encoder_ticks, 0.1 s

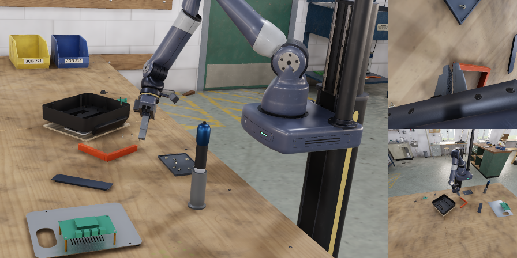R joints 35 59 92 53 44 -54, 484 -148 43, 31 46 -83, 33 77 55, 6. Torso joints 528. Base. Camera 1024 1420 664, -39 -86 -33, -92 39 8
2450,2716,3096,2657,2549,1428,6,528,0,0,2048

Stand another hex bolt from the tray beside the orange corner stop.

2440,2707,3072,2572,2521,1358,4,528,0,0,2048
